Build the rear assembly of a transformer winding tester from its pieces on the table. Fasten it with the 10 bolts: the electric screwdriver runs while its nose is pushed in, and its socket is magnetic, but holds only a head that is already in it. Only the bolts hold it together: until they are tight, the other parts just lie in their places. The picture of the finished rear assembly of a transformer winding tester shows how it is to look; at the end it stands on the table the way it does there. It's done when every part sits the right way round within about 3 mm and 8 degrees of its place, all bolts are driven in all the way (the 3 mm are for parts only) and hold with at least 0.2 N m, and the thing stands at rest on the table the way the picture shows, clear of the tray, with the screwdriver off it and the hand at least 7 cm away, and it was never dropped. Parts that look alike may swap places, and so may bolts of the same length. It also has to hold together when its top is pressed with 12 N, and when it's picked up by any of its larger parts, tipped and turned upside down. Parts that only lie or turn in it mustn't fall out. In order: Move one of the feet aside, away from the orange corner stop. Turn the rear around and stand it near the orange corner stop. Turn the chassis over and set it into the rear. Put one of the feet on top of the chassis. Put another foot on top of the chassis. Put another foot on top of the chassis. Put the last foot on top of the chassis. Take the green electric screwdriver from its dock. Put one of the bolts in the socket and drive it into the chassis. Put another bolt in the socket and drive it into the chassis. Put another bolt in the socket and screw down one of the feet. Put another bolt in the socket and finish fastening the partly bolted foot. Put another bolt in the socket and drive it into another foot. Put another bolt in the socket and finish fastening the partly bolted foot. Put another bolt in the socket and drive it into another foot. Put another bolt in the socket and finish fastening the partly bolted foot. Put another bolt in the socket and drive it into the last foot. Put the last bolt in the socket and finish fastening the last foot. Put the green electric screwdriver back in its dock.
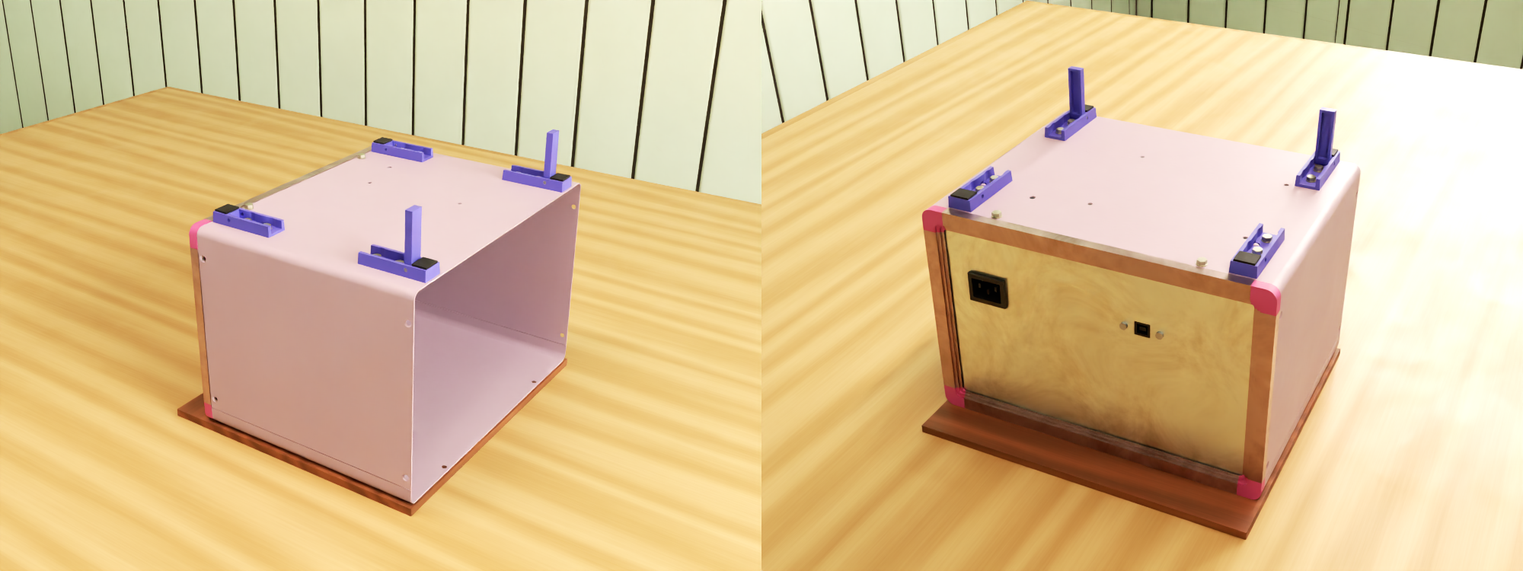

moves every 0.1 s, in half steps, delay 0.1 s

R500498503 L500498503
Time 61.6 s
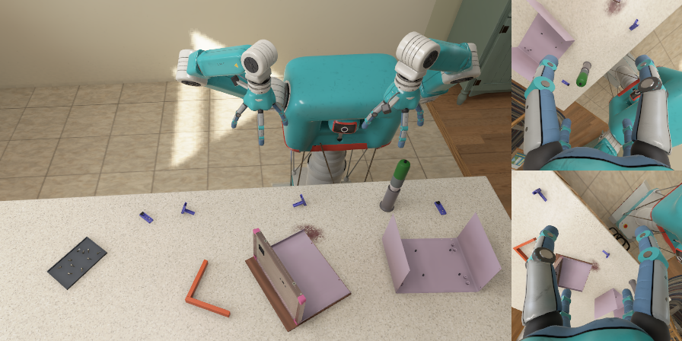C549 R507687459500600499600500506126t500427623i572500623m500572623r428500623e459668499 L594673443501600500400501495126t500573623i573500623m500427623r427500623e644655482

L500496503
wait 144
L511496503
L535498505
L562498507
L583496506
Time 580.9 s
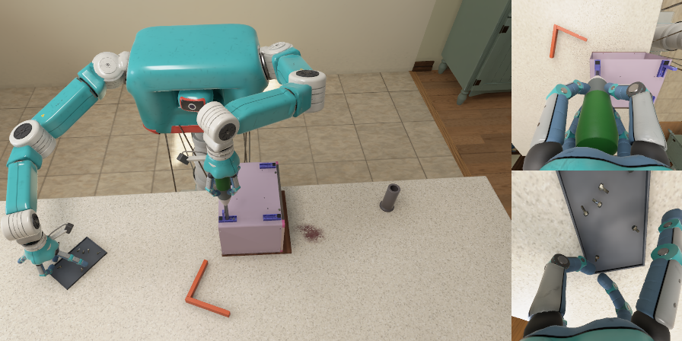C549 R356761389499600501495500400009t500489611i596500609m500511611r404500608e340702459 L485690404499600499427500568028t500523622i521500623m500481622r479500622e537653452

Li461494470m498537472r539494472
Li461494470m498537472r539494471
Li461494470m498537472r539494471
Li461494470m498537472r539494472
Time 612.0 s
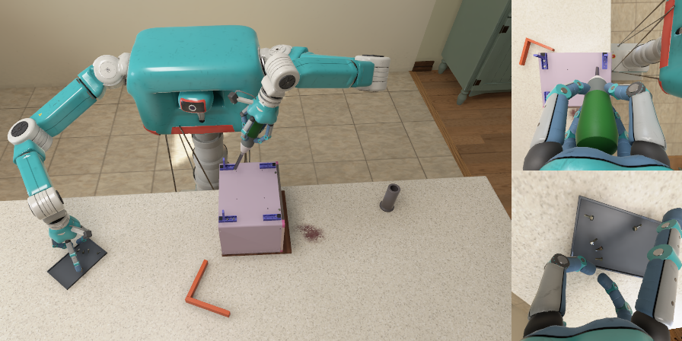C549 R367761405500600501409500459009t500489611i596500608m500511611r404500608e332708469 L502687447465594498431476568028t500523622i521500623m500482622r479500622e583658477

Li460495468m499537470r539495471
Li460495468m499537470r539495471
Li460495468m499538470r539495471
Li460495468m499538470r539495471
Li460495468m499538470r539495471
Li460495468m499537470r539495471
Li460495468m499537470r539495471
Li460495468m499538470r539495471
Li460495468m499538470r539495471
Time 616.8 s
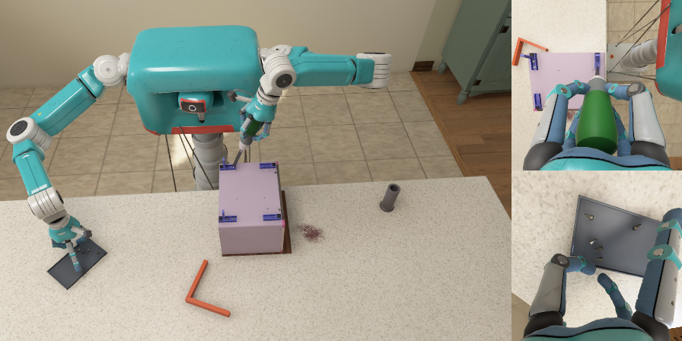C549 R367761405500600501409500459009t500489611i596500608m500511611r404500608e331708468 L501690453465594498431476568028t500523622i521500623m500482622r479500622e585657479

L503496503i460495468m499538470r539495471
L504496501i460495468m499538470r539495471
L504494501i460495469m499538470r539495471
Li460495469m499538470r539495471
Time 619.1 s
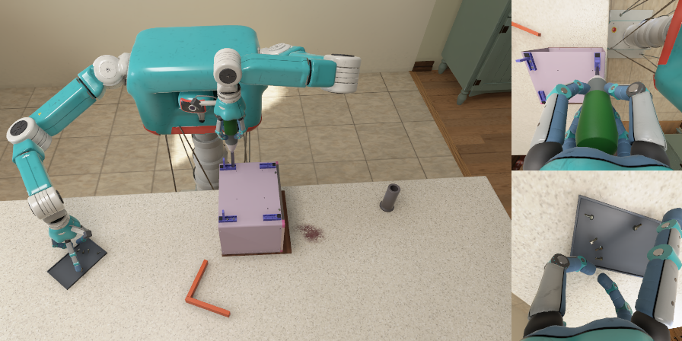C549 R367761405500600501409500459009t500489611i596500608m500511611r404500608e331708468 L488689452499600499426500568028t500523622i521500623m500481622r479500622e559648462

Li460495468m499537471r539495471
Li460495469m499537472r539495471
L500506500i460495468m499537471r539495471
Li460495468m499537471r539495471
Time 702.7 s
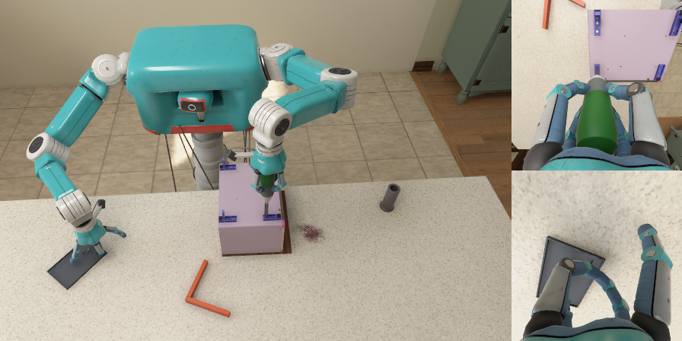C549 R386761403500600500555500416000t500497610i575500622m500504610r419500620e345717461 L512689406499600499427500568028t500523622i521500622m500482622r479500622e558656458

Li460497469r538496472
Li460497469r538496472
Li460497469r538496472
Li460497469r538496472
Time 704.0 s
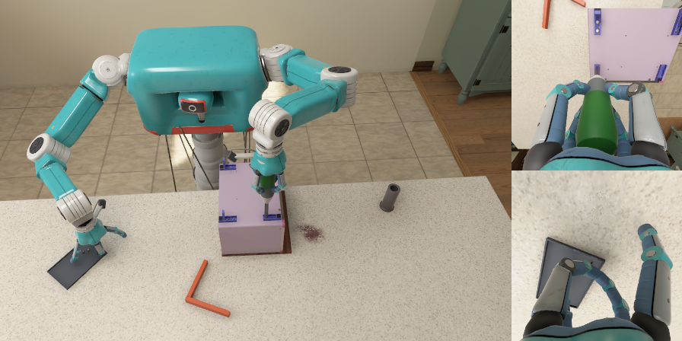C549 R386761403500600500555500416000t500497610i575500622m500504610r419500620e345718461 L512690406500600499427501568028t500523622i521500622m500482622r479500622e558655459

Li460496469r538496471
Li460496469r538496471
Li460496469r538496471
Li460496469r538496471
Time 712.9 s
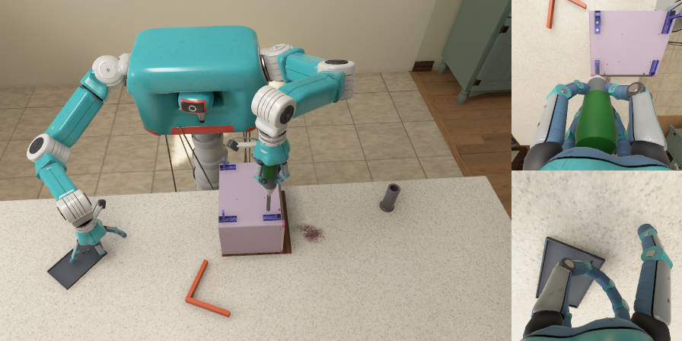C549 R386761403500600500555500416000t500497610i575500622m500504610r417500619e345717461 L514680406499600499427500568028t500523622i521500623m500482622r479500622e556650460

Li460496469r538496471
Li460496469r538496471
Li460496469r538496471
Li460496469r538496471
Li460496469r538496471
Li460496470r538496472
Li460496470r538496472
Li460496469r538496471
Li460496469r538496471
Li460496469r538496471
Li460496470r538496472
Li460496470r538496472
Li460496470r538496472
Li460496469r538496471
R499504501 Li460496469r538496471
R496514504 Li460496470r538496472
R497520506 Li460496470r538496472
R499520504 Li460496470r538496472
R500516503 Li460496470r538496472
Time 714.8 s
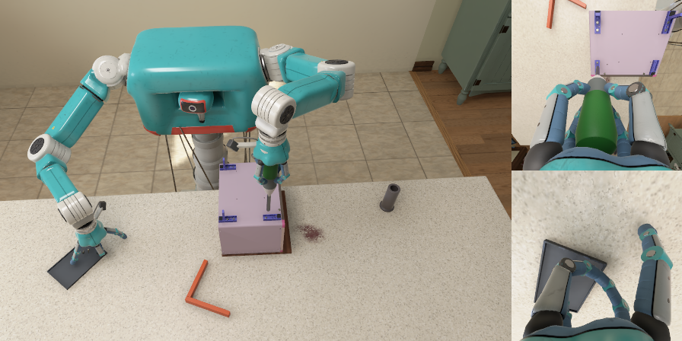C549 R386764403499600500555500416000t500497610i575500622m500504610r417500619e345719462 L514680406499600499427500568028t500523622i521500623m500482622r479500622e556650460

R501514501 Li460496470r538496472
R497510500 Li460496470r538496472
R493506498 Li460496470r538496472
R487504496 Li460496470r538496472
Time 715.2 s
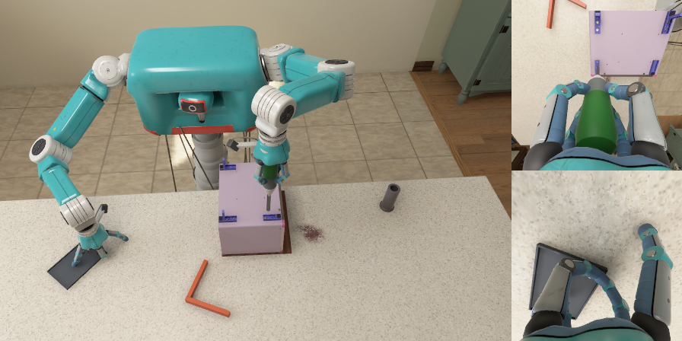C549 R386767403500600500555500416000t500497610i576500621m500504610r416500618e345720463 L514680406499600499427500568028t500523622i521500623m500482622r479500622e556650460

R485504496 Li460496470r538496472
R485504496 Li460496470r538496472
R483504494 L499494501i460496470m500538469r538496472
R483504494 Li460496470r538496472
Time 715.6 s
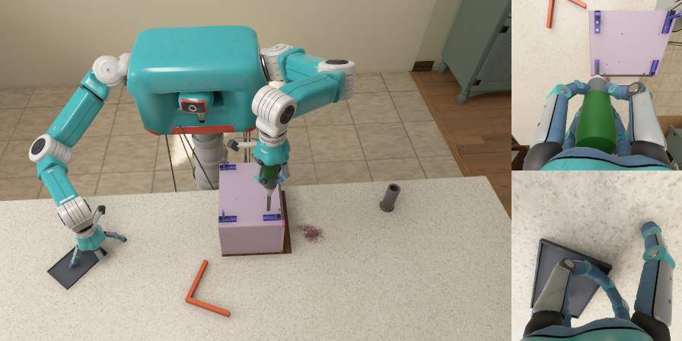C549 R384767402499600499555500417000t500497610i579500620m500504610r416500618e345720463 L514680406499600499427500568028t500523622i521500623m500482622r479500622e556650460

R485504493 Li460496470r538496472
R485502493i496500502 Li460496470r538496472
R482502493 Li460496470r538496472
R482502493 Li460496470r538496472
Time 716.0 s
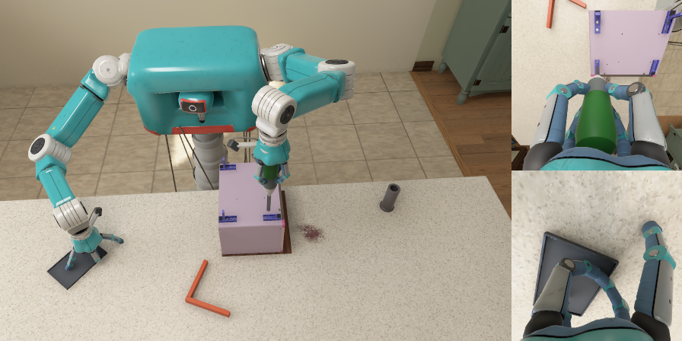C549 R381767400499600499555500417000t500497610i580500619m500504610r416500618e345719462 L514680406499600499427500568028t500523622i521500623m500482622r479500622e556650459

R485502496 Li460496470r538496472
R489496497 Li460496470r538496472
R492488500i497500502r499500499 Li460496470r538496472
R492476500t500513487i499500501m500479479r496500498 Li460496470r538496472
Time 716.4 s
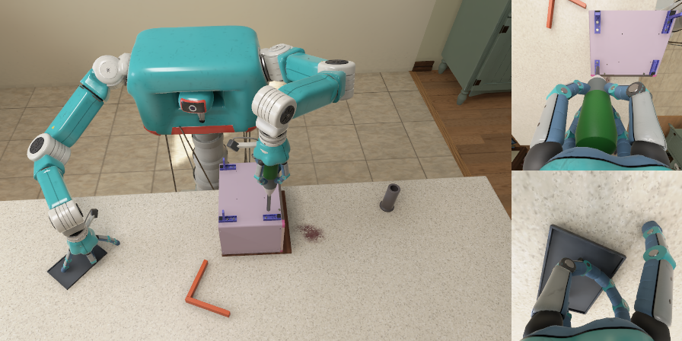C549 R379767398499600499555500417000t500497610i579500620m500504610r416500618e344718462 L514680406499600499427500568028t500523622i521500623m500482622r479500622e556650459

R489464494t500504494i508500496m500489490r492500494 Li460496470r538496472
R486466491t500495500i516500490m500502499r493500495 Li460496470r538496472
R485478493t500492501i516500489m500507501r490500492 Li460496470r538496472
R489488494 Li460496470r538496472
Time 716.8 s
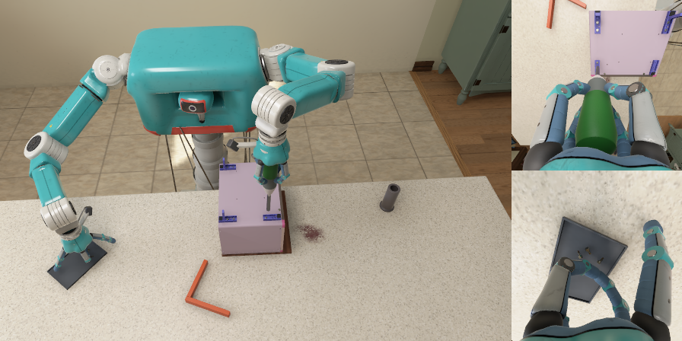C549 R377762397500600500555500417000t500495610i584500617m500504610r411500615e343715461 L514680406499600499427500568028t500523622i521500623m500482622r479500622e556650460

R496492499i506500495 Li460496470r538496472
Li460496470r538496472
Li460496470r538496472
Rr499500499 Li460496470r538496472
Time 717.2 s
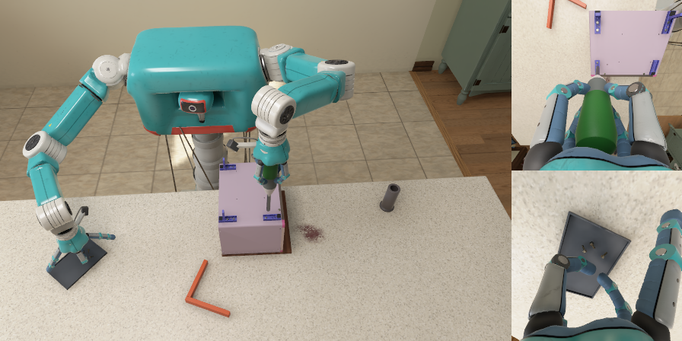C549 R375760396500600500555500416009t500489611i596500609m500511611r404500609e343714461 L514680405499600499427500568028t500523622i521500623m500482622r479500622e556650460

Li460496470r538496472
Li460496470r538496472
Li460496470r538496472
Li460496470r538496472
Li460496470r538496472
Li460496470r538496472
Li460496470r538496472
Li460496470r538496472
Li460496470r538496472
Li460496470r538496472
Li460496470r538496472
Li460496470r538496472
Li460496470r538496472
Li460496470r538496472
Li460496470r538496472
Li460496470r538496472
Li460496470r538496472
Li460496470r538496472
Li460496470r538496472
Li460496470r538496472
Li460496470r538496472
Li460496470r538496472
Li460496470r538496472
Li460496470r538496472
Li460496470r538496472
Li460496470r538496472
Li460496470r538496472
Li460496470r538496472
Li460496470r538496472
R500498503500494500500 Li460496470r538496472
R500498503499482501500 Li460496470r538496472
R501496501499468501500 Li460496470r538496472
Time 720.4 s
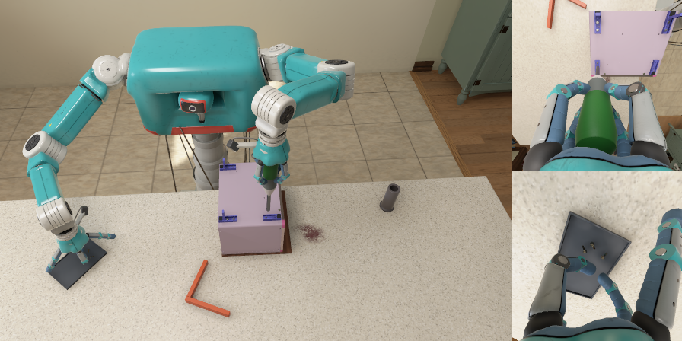C549 R375761396499600500558500418009t500489611i596500609m500511611r404500608e343715461 L514680405499600499427500568028t500523622i521500623m500482622r479500622e556650460

R503496503500456500500 Li460496470r538496472
R501496504500450500500 Li460496470r538496472
R501496504500448500500 Li460496470r538496472
R503496503500446500500 Li460496470r538496472
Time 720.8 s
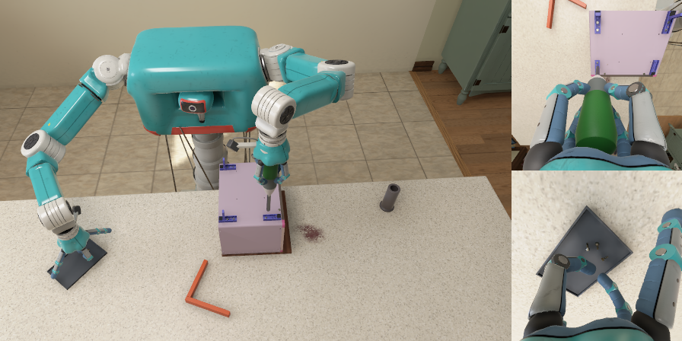C549 R376761397499600499581500442009t500489611i596500609m500511611r404500608e343713461 L514680405499600499427500568028t500523622i521500623m500482622r479500622e556650460

R504496501500446500500 Li460496470r538496472
R504496501499446499500 Li460496470r538496472
R504496504499448499500 Li460496470r538496472
R503498506500448500500 Li460496470r538496472
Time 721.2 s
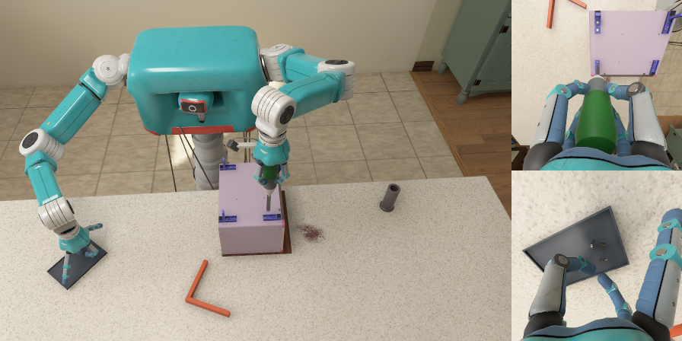C549 R376760397500600499598500478009t500489611i596500609m500511611r404500608e342712461 L514680405499600499427500568028t500523622i521500623m500482622r479500622e556650460

R503498503500448500500 Li460496470r538496472
R503498503500448500500 Li460496470r538496472
R503498503500446500500 Li460496470r538496472
R503496503500446500500 Li460496470r538496472
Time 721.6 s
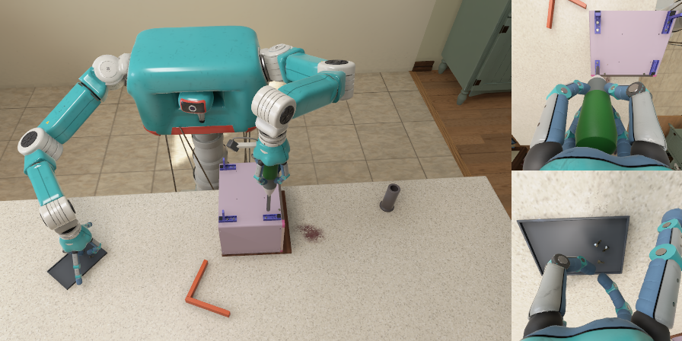C549 R377761397500600499598500517009t500489611i596500609m500511611r404500608e342711460 L514680405499600499427500568028t500523622i521500623m500482622r479500622e556650460

R503496503500448500500 Li460496470r538496472
R503496503500446500500 Li460496470r538496472
R503498503500446500500 Li460496470r538496472
R504498504499448499500 Li460496470r538496472
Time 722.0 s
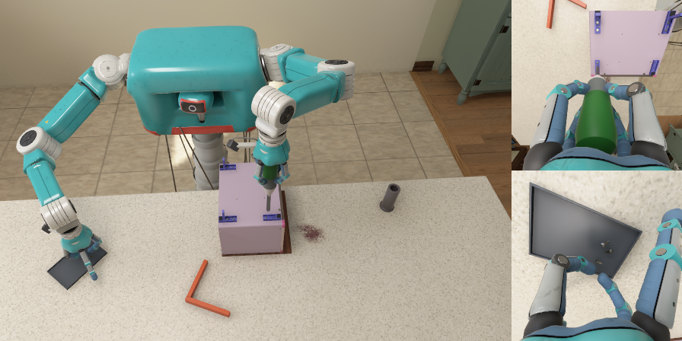C549 R378761397501600500584500555009t500489611i596500609m500511611r404500608e341709460 L514680405499600499427500568028t500523622i521500623m500482622r479500622e556650460

R504498504499448499500 Li460496470r538496472
R504496504499446501500 Li460496470r538496472
R504496504499446501500 Li460496470m500538468r538496472
R504496504500448500500 Li460496470r538496472
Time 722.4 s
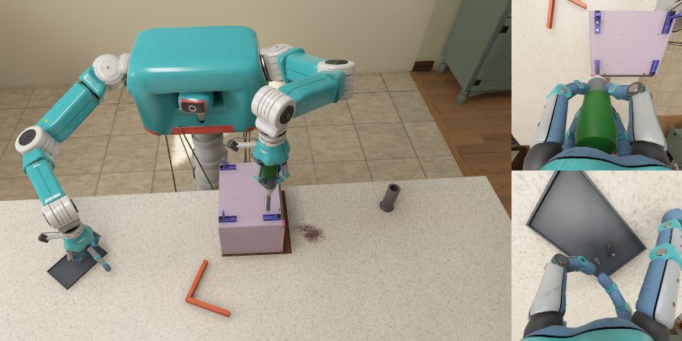C549 R378761398501600499556500583009t500489611i596500609m500511611r404500608e341708460 L514680405499600499427500568028t500523622i521500623m500482622r479500622e556650460

R503496506500446500500 Li460496470r538496472
R503496506500448500500 Li460496470r538496472
R503498503500450500500 Li460496470r538496472
R501498501500454500500 Li460496470r538496472
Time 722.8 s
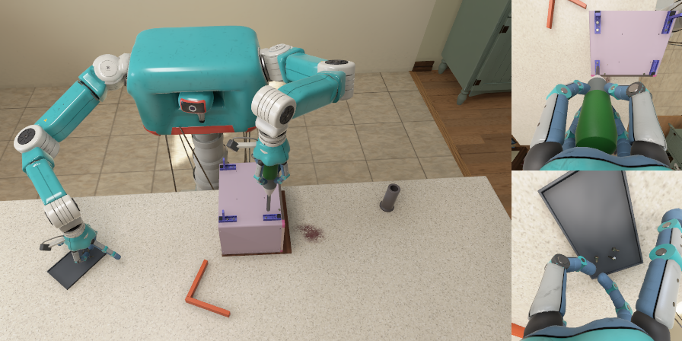C549 R379761398501600500520500598009t500489611i596500609m500511611r404500608e341707460 L514680405499600499427500568028t500523622i521500623m500482622r479500622e556650460

R501498501500460500500 Li460496470r538496472
R501496501500468500500 Li460496470r538496472
R500496503499476499500 Li460496470r538496472
R500498503499482499500 Li460496470r538496472
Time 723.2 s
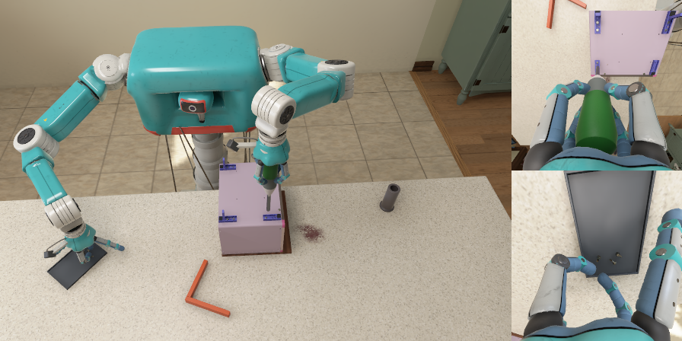C549 R380761398501600500492500600009t500489611i596500609m500511611r404500608e341706459 L514680405499600499427500568028t500523622i521500623m500482622r479500622e556650460

Li460496470r538496472
Li460496470r538496472
Li460496470r538496472
Li460496470r538496472
Li460496470r538496472
Li460496470r538496472
Li460496470r538496472
Li460496470r538496472
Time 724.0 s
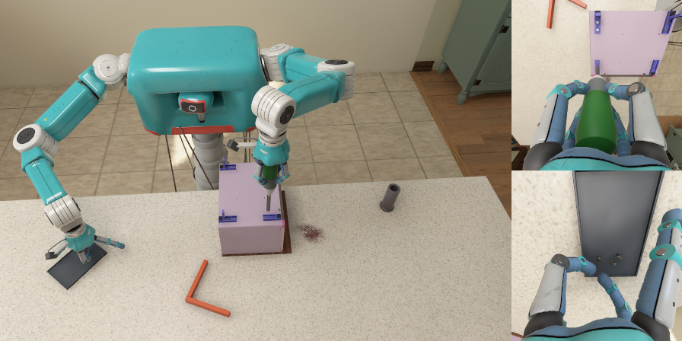C549 R380761398501600500486500599009t500489611i596500609m500511611r404500608e340706460 L514680405499600499427500568028t500523622i521500623m500482622r479500622e556650460

Li460496470r538496472
Li460496470r538496472
Li460496470r538496472
Li460496470r538496472
Li460496470r538496472
Li460496470r538496472
Li460496470r538496472
Li460496470r538496472
Li460496470r538496472
Li460496470r538496472
Li460496470r538496472
Li460496470r538496472
Li460496470r538496472
Li460496470r538496472
Li460496470r538496472
Li460496470r538496472
Li460496470r538496472
Li460496470r538496472
Li460496470r538496472
Li460496470r538496472
Li460496470r538496472
Li460496470r538496472
Li460496470r538496472
Li460496470r538496472
Li460496470r538496472
R499498501 Li460496470r538496472
R497506503500496500500 Li460496470r538496472
R496514504501492501500 Li460496470r538496472
R499518504501492501500 Li460496470r538496472
R500516503500494500500 Li460496470r538496472
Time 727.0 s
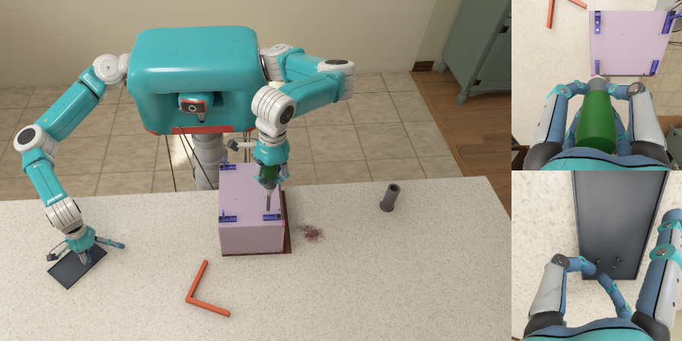C549 R379763399501600501483499599009t500489611i596500609m500511611r404500608e340707460 L514680405499600499427500568028t500523622i521500623m500482622r479500622e556650460

R500514503 Li460496470r538496472
R499512501499498501500 Li460496470r538496472
R499508501 Li460496470r538496472
R500506500 Li460496470r538496472
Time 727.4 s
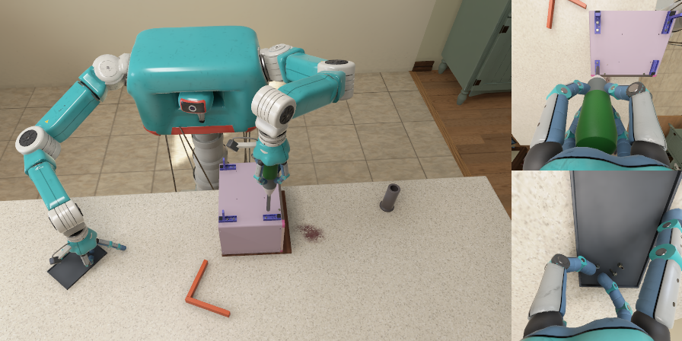C549 R379767399500600500480500598009t500489611i596500609m500511611r404500608e341709460 L514680405499600499427500568028t500523622i521500623m500482622r479500622e556650460

Li460496470r538496472
Li460496470r538496472
Li460496470r538496472
Li460496470r538496472
Li460496470r538496472
Li460496470r538496472
R499498501 Li460496470r538496472
R499502501t500502500m500498500 Li460496470r538496472
Rt500505500m500495500 Li460496470r538496472
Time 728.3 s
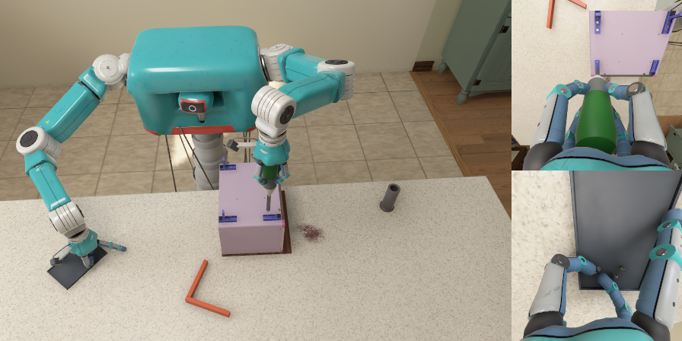C549 R379768398500600500480500598009t500489611i596500609m500511611r404500608e341709460 L514680405499600499427500568028t500523622i521500623m500482622r479500622e556650460

Li460496470r538496472
R500500503t500505500m500495500 Li460496470r538496472
R500502503t500504500m500495500 Li460496470r538496472
R500504503t500501499i499500501m500497498r501500501 Li460496470r538496472
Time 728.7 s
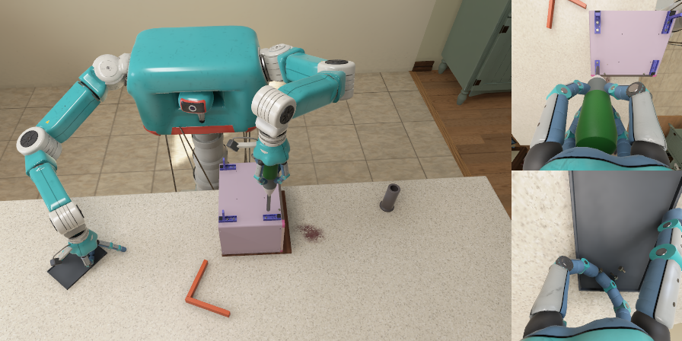C549 R379768398500600500480500598000t500494611i596500608m500507611r404500608e341709460 L514680406499600499427500568028t500523622i521500623m500482622r479500622e556650460

Rt500502497i496500503m500495496r504500503 Li460496470r538496472
Ri495500504r505500504 Li460496470r538496472
Ri495500504m500496497r505500504 Li460496470r538496472
R500504503t500503498i495500504r505500504 Li460496470r538496472
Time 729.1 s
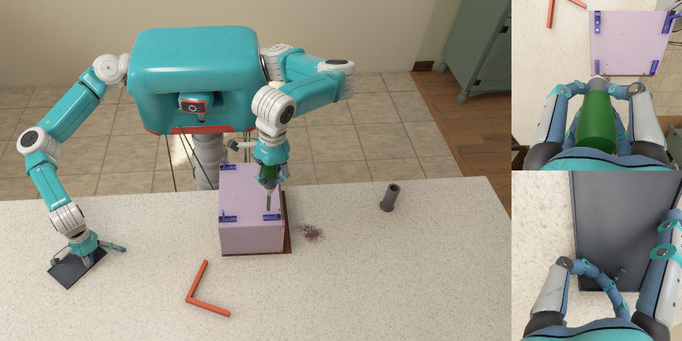C549 R379769398500600500480500598000t500494610i596500609m500506610r407500611e341710460 L514680406499600499427500568028t500523622i521500623m500482622r479500622e556650460

Rt500504498m500495496r505500504 Li460496470r538496472
Ri495500504m500494496r505500504 Li460496470r538496472
Rt500505497i495500504m500493495r505500504 Li460496470r538496472
Ri495500504m500492494r506500504 Li460496470r538496472
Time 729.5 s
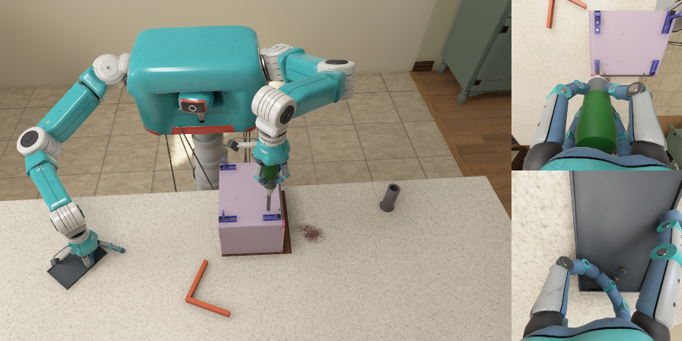C549 R379769398500600500480500598000t500495610i594500610m500506610r409500613e341710460 L514680406499600499427500568028t500523622i521500623m500482622r479500622e556650459

Ri495500504 Li460496470r538496472
Ri495500504 Li460496470r538496472
Li460496470r538496472
Rr506500504 Li460496470r538496472
Li460496470r538496472
Li460496470r538496472
Li460496470r538496472
Li460496470r538496472
Li460496470r538496472
Li460496470r538496472
Li460496470r538496472
Li460496470r538496472
Li460496470r538496472
Rt500505496 Li460496470r538496472
Li460496470r538496472
Li460496470r538496472
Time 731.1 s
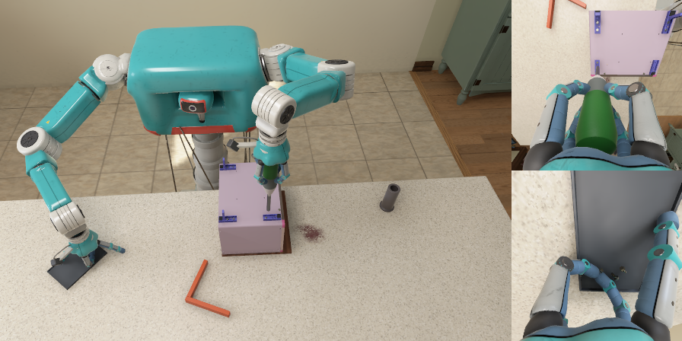C549 R379769398500600500480500598000t500495610i593500611m500506610r410500614e341710460 L514680406499600499427500568028t500523622i521500623m500482622r479500622e556650460

Li460496470r538496472
Li460496470r538496472
R499488501500508497500 Li460496470r538496472
R500468503502518493500 Li460496470r538496472
R503450503502532490500i495500504r506500504 Li460496470r538496472
